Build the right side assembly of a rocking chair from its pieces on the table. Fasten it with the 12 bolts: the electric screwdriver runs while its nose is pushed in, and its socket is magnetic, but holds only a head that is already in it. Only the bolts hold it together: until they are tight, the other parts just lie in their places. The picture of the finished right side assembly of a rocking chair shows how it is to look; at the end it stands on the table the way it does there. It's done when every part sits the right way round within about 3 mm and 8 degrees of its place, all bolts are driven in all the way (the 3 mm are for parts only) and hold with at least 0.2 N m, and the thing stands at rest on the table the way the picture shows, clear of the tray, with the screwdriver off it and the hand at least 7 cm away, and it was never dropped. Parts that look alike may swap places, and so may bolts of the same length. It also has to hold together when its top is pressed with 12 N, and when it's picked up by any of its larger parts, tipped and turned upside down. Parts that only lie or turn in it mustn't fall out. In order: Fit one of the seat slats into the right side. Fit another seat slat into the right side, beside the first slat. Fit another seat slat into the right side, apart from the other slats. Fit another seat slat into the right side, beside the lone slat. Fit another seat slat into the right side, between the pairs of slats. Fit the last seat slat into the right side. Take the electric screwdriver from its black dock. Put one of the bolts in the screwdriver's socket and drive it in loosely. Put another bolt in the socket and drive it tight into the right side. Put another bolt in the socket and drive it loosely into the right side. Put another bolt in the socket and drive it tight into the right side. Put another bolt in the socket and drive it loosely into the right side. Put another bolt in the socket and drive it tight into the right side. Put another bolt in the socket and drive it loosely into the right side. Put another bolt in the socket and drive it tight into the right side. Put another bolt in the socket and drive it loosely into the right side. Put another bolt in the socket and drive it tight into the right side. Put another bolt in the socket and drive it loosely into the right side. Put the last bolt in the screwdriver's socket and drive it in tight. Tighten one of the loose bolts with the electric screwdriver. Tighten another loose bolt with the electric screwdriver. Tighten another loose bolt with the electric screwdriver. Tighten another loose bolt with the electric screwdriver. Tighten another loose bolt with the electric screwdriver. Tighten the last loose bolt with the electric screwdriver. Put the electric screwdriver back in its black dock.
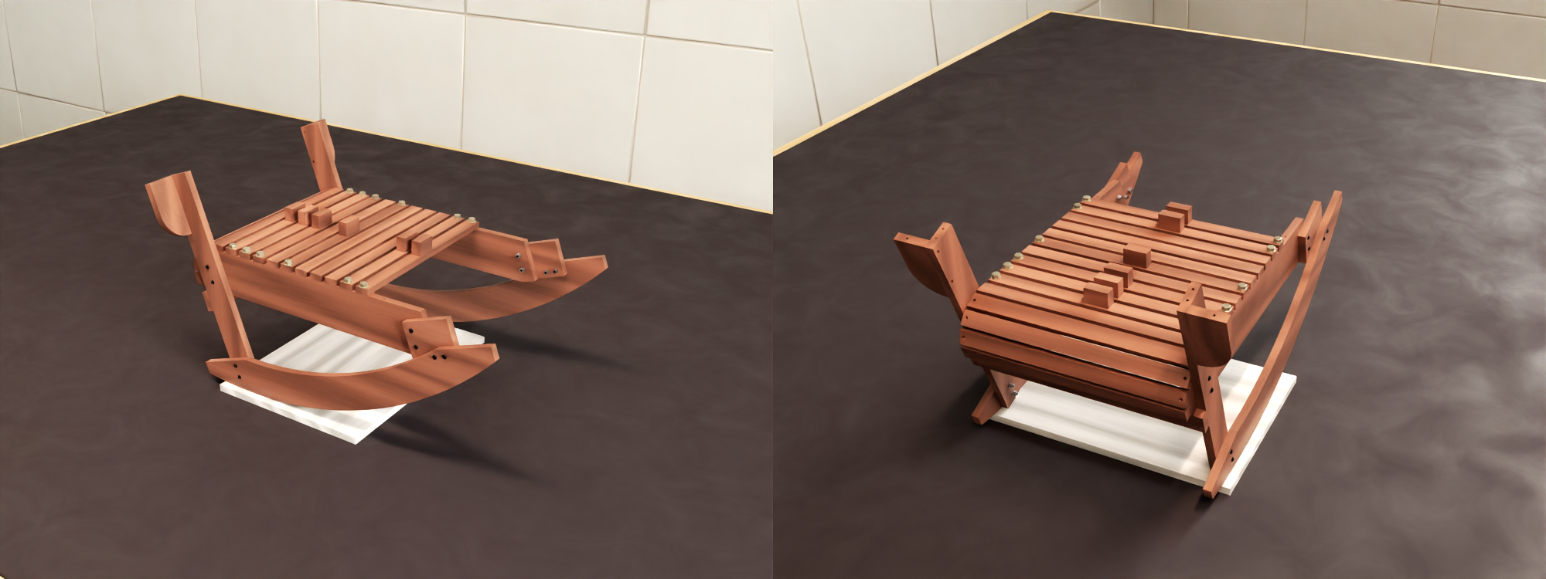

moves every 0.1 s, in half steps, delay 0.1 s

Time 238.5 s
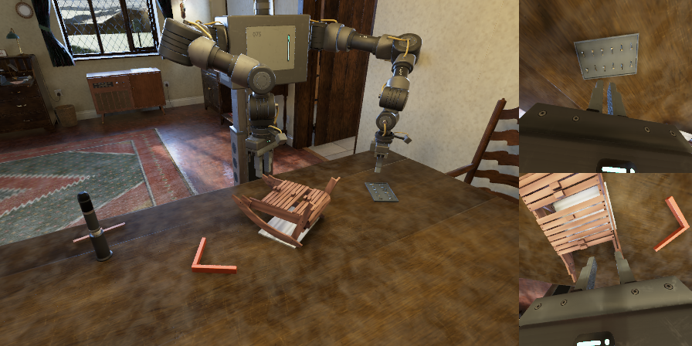C527 R500608456501600500438500421034e449511462 L621638513500600500460500408010e644528553

R392502499501506502500
R395500497
R393500497500504500500e402492522
R391498494500506500500
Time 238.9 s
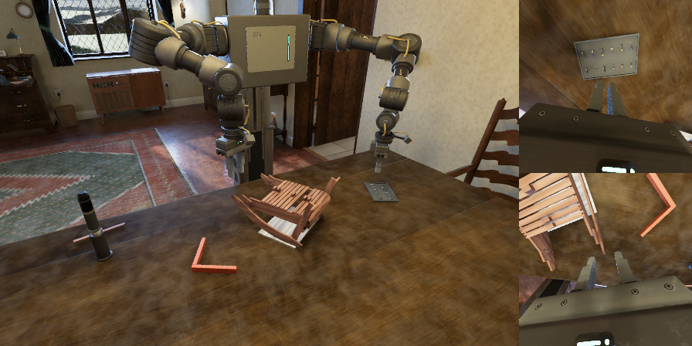C527 R478608456500600500436500423034e428510464 L621638513500600500460500408010e644528553

R391498496500506500500
R391500496500506500500
R392500499
R392500501501504502500
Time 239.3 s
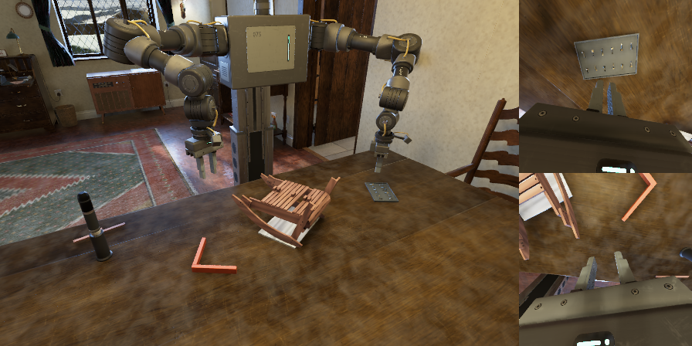C527 R456608455501600500433500426034e407510471 L621638513500600500460500408010e644528553

R390498498501506502500
R391498494500506500500
R391498494500506500500
R391500496
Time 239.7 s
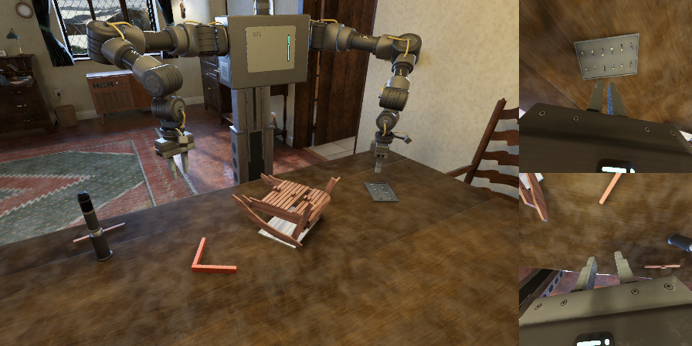C527 R434608455501600500430501428034e390511482 L621638513500600500460500408010e644528553

R393500497500504500500
R393502497500506500500
R393502497499506502500
R393502497499504502500
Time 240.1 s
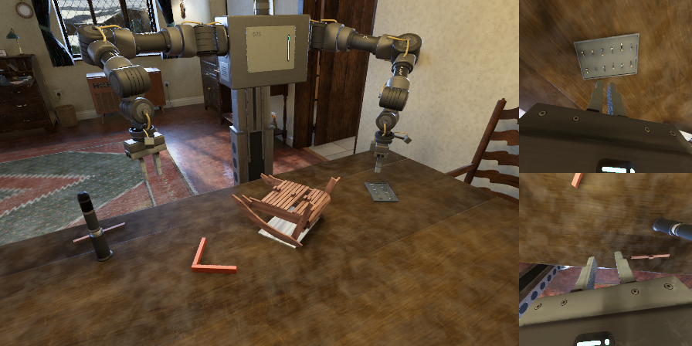C527 R414608454501600501428501430034e376513494 L621638513500600500460500408010e644528553

R393500497499504502500
R391500496500506500500
R391502494500506500500
R391508494499506502500
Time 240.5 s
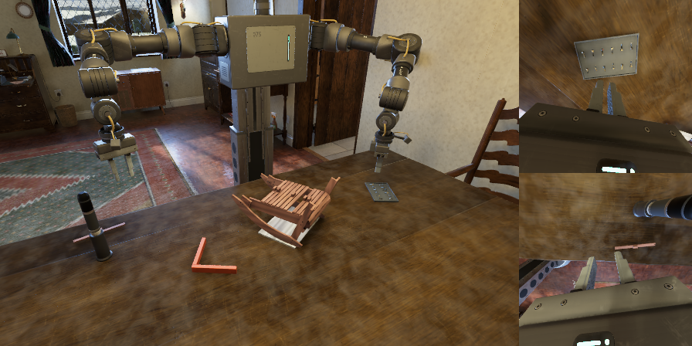C527 R389608453501600501425501433034e369516504 L621638513500600500460500408010e644528553

R395520496499506502500
R401534497499506502500
R416554497499506502500
R430572497499506502500
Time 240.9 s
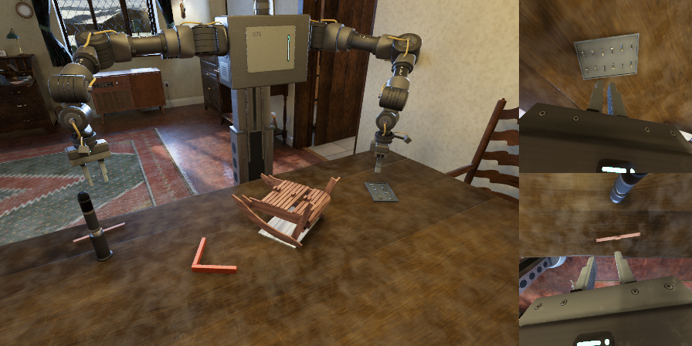C527 R368613453501600501423501437034e367518507 L621638513500600500460500408010e644528553

R452588495498506501500e521530469
R471600498498506501500
R487606501499506502500
R496606501500506500500
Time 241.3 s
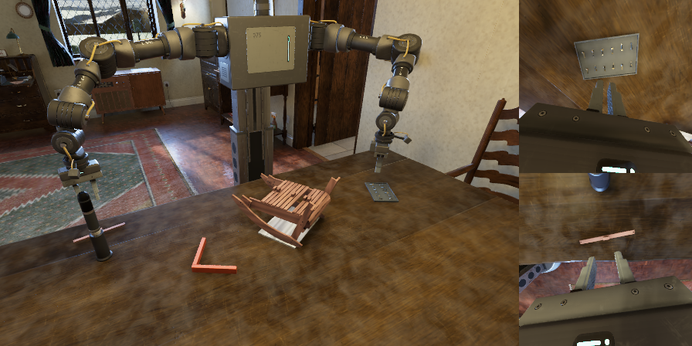C527 R358632452500600500420500440034e371523501 L621638513500600500460500408010e644528553

R501596502
R504584501498502499500
R506564500
R504548499
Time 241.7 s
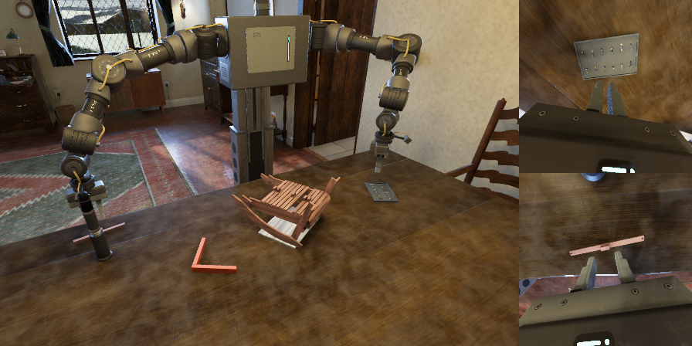C527 R358651452500600501419501442034e379535494 L621638513500600500460500408010e644528553

R502526499
hold
hold
R502500501
hold
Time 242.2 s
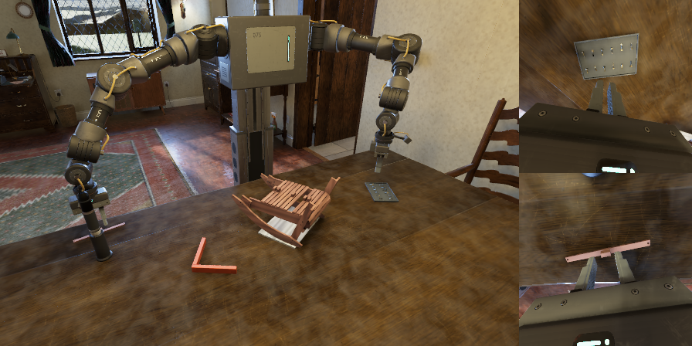C527 R358656452500600500419500442034e382541493 L621638513500600500460500408010e644528553

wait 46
R500502500
R500508500
R501514498
R501516498
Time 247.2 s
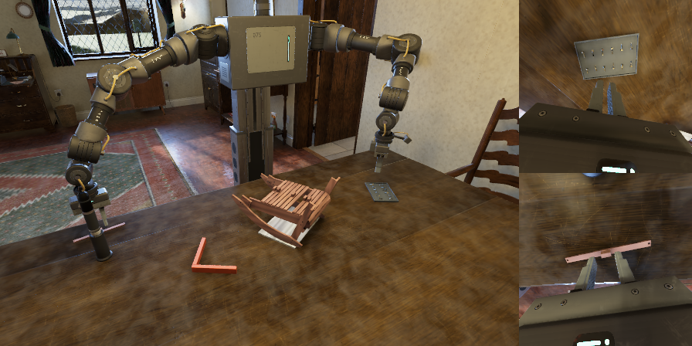C527 R358656452500600500419500442034e383542493 L621638513500600500460500408010e644528553

R501514498
R498510499
R500508500
hold
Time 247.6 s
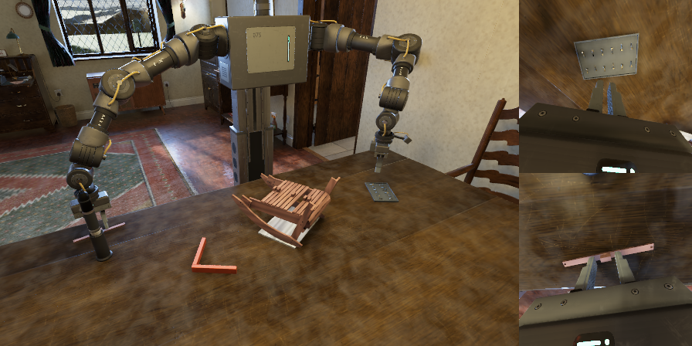C527 R358659452500600500419500442034e385545492 L621638513500600500460500408010e644528553

hold
R498500499500500500466
hold
hold
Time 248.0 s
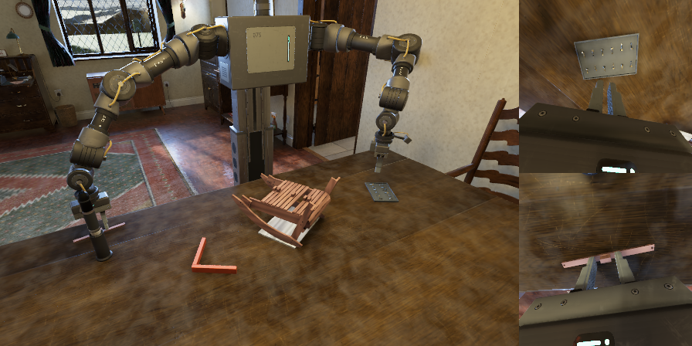C527 R358660452500600500419500442034e385546492 L621638513500600500460500408010e644528553

hold
hold
hold
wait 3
R499488502
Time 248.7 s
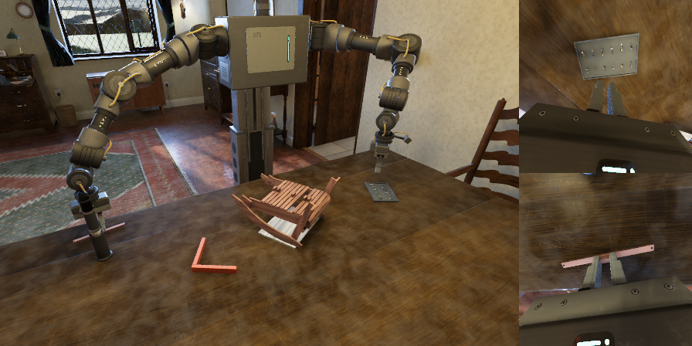C527 R358660452500600500419500442017e385546492 L621638513500600500460500408010e644528553

R501472502
R502452501
R502438501500498500500
R500418500
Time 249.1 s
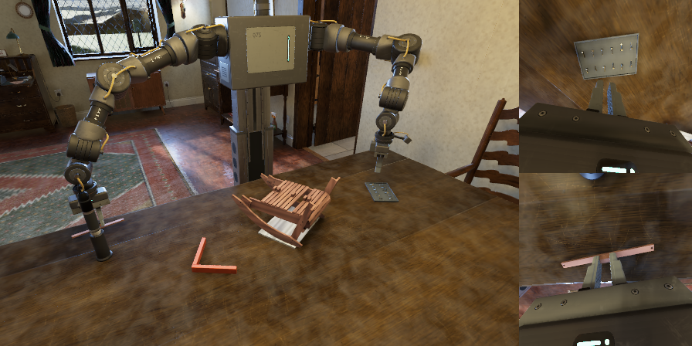C527 R358653452500600500419500442017e382540493 L621638513500600500460500408010e644528553

R501402498500496500500
R502392499502494499500
R508392500502494499500
R520392502502494501500
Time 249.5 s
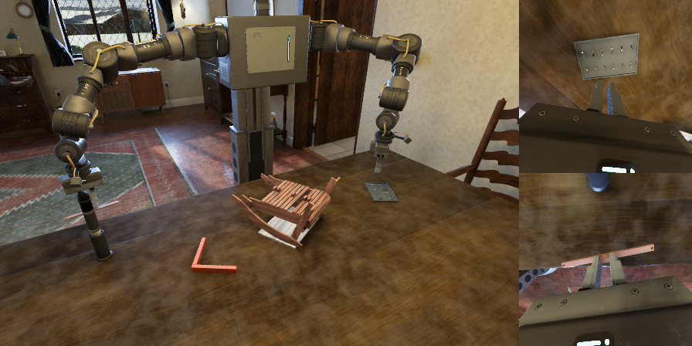C527 R359633451500600500421500439017e374526498 L621638513500600500460500408010e644528553

R535396501500494500500
R555410503502494501500
R574428504502494499500
R593452501502494499500
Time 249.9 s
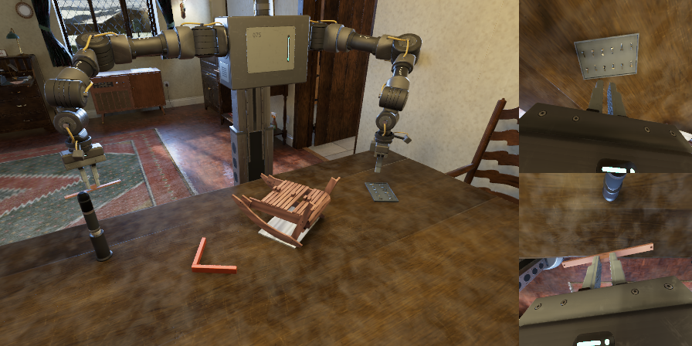C527 R367613452500600499423500436017e367519507 L621638513500600500460500408010e644528553

R604472500500494500500
R610488500500494500500
R612496502501494498500
R612498502502494499500
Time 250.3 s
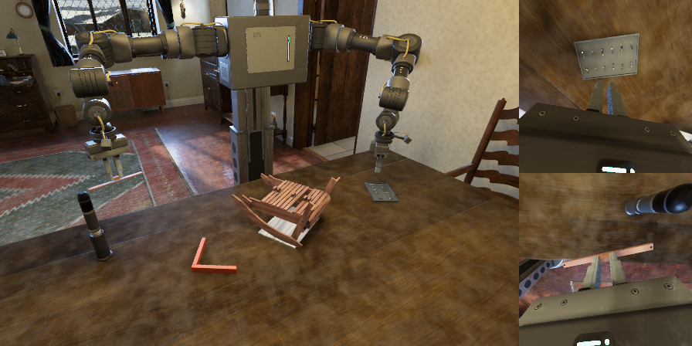C527 R388608452500600499426499432017e368518506 L621638513500600500460500408010e644528553

R612500502
R614498501500496500500
R612498500500494500500
R614500501501494498500e551492444
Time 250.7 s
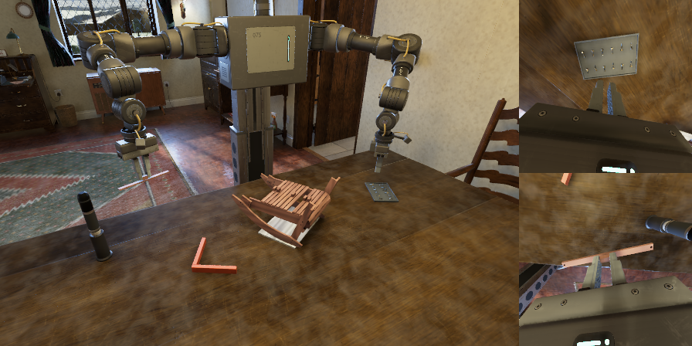C527 R411608452500600500429500430017e374517497 L621638513500600500460500408010e644528553

R614500501501494498500
R614500501
R611502504500494500500
R610500502
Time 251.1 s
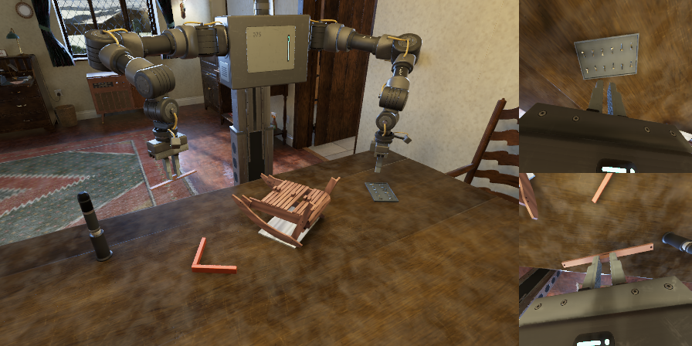C527 R431608452500600500431500428017e386516485 L621638513500600500460500408010e644528553

R610498500500494500500e582496446
R612498500501494498500
R612498500501494498500
R612498502500496500500e600486455
